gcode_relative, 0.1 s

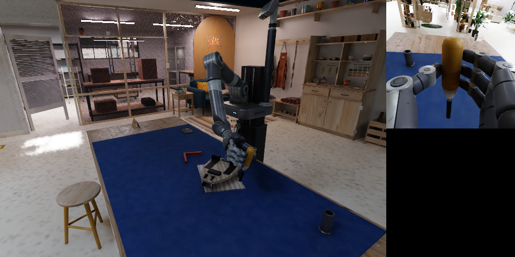R 497 566 244, 19 96 -22, 98 -18 10, 29, tips 0 -26 174, 30 26 177, 0 26 177, -30 26 177. Base. Camera 1134 1188 690, -47 -82 -33, -86 50 -2

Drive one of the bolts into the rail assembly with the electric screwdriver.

G91 G1 X5.7 Y-20.7 Z-1.2 A-0.7 B-0.2 C-1.0 S13.6
